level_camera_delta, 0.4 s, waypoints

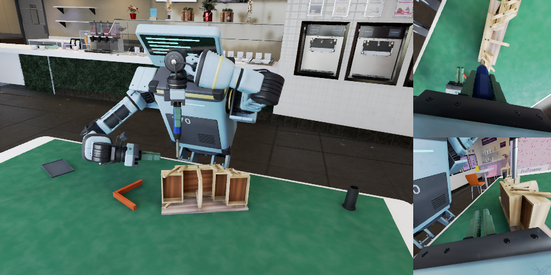R -182 487 975, 96 16 21, 21 0 -98, 8. L -91 310 898, 0 100 0, 13 0 -99, 29. Base. Camera 1386, 1 38 93, 100 -3 0

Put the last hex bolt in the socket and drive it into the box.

R500500500500500500501 L502502496500500500472 B500500500
